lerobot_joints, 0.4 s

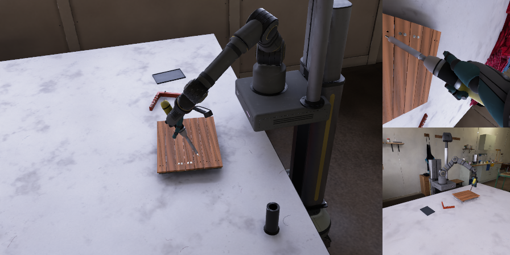R joints -66 39 -34 88 -21 56 12, 466 190 930, -13 -75 -65, 87 23 -44, 0, tips 57 80 65, 18 26 65, 4 24 52. Torso joints 531. Base. Camera 575 1418 1802, -10 -80 -59, -98 18 -6
{"j1.pos": -66.0, "j2.pos": 39.4, "j3.pos": -34.4, "j4.pos": 88.5, "j5.pos": -20.9, "j6.pos": 56.3, "j7.pos": 11.6, "grip.pos": 0, "thumb_x.pos": 57.0, "thumb_y.pos": 79.8, "thumb_z.pos": 65.2, "index_x.pos": 17.8, "index_y.pos": 25.8, "index_z.pos": 64.6, "middle_x.pos": 4.0, "middle_y.pos": 23.6, "middle_z.pos": 52.5, "t1.pos": 531.2, "forward.pos": 0.0, "left.pos": 0.0, "turn_left.pos": 0.0}

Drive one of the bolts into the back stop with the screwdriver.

{"j1.pos": -66.6, "j2.pos": 40.2, "j3.pos": -34.1, "j4.pos": 88.8, "j5.pos": -21.5, "j6.pos": 54.3, "j7.pos": 12.3, "grip.pos": 0, "thumb_x.pos": 54.5, "thumb_y.pos": 80.3, "thumb_z.pos": 66.6, "index_x.pos": 17.5, "index_y.pos": 25.4, "index_z.pos": 58.1, "middle_x.pos": 4.4, "middle_y.pos": 26.6, "middle_z.pos": 48.9, "t1.pos": 531.3, "forward.pos": 0.0, "left.pos": 0.0, "turn_left.pos": 0.0}
